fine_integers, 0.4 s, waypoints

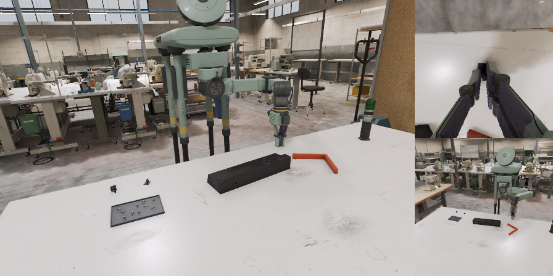R 558 184 21, 0 0 -100, 4 100 0, 8. Base. Camera 1373 -503 429, -87 35 -34, 39 92 -6
55805,18404,2140,581,31387,-33,787,0,0,0

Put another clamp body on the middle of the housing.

56040,18225,7370,307,31431,1,491,0,0,0
